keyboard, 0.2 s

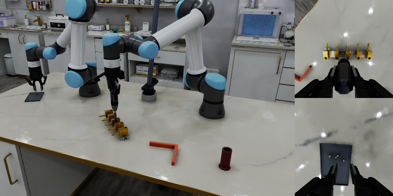R -734 613 1602, 0 100 0, 97 0 24, 32. L -161 479 1149, 0 100 0, -45 0 90, 34. Camera 674, 0 39 92, 100 -1 0

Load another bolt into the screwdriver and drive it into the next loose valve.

L> x34
